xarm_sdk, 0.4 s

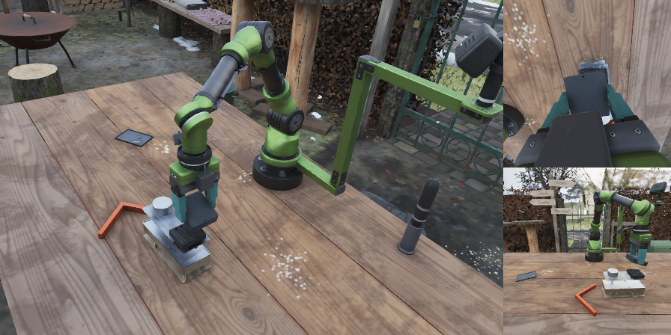R 418 180 179, -1 1 -100, 100 5 -1, 69. Camera 760 763 756, -53 -63 -56, -79 60 7
arm.set_servo_cartesian([418.5, 180.5, 179.1, -179.7, -0.9, 93.0])
arm.set_gripper_position(620)

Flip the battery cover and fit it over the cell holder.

arm.set_servo_cartesian([438.0, 170.7, 153.8, -179.9, -16.2, 93.4])
arm.set_gripper_position(530)
